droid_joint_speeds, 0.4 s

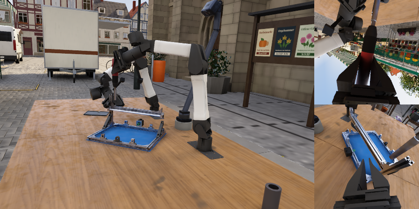R joints 4 22 107 66 28 43, 331 -117 129, -18 87 -45, 79 40 46, 13. L joints 52 9 77 29 94 3, 379 -89 304, 62 -67 -41, 73 69 -2, 31. Camera 655 1112 408, -39 -90 -21, -92 39 5

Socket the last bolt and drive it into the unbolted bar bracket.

[0.00, 0.00, 0.00, 0.00, 0.00, 0.00, 0.82, 0.00, 0.00, -0.05, 0.04, 0.00, 0.00, 0.72]
